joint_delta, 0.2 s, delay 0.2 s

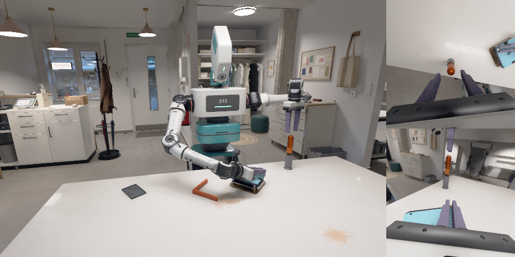R joints 54 19 -78 69 137 -58 85, 407 125 71, -33 90 -27, 94 34 0, 8. L joints 122 93 -97 133 -73 109 -117, 273 372 239, 0 0 -100, 34 -94 0, 64. Torso joints 328. Base. Camera 1289 -387 535, -96 17 -24, 18 98 -2

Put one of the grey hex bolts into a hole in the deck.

R498499500497499500497515 B500500500
